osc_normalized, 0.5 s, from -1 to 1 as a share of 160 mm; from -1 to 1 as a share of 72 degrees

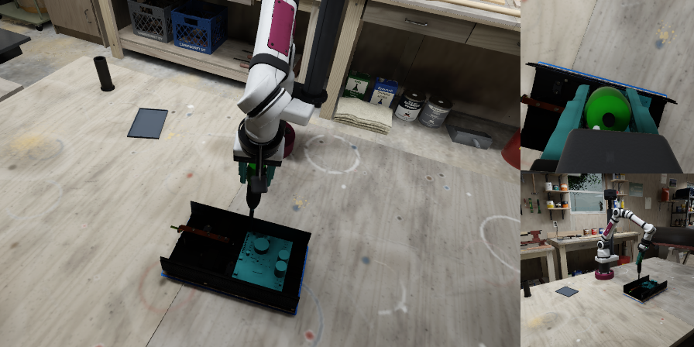R 337 82 960, -29 -9 -95, -28 96 -1, 37. Camera 760 214 1432, -67 -20 -72, -36 93 8

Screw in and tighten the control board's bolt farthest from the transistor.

[0.000, 0.000, 0.000, 0.000, 0.000, 0.000, 0.49]
